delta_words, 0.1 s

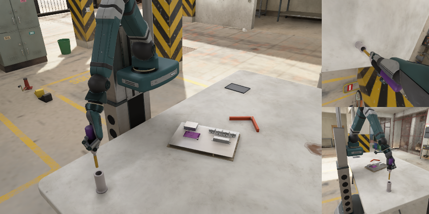R -319 574 783, -74 50 -44, 66 66 -35, 0, tips 73 91 79, 23 59 89, 5 46 75. Base. Camera 815, -2 48 88, 100 4 0

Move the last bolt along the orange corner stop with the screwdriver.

R right 10 near 2 ccw 1t492505500i500497497m500500494 B500500500
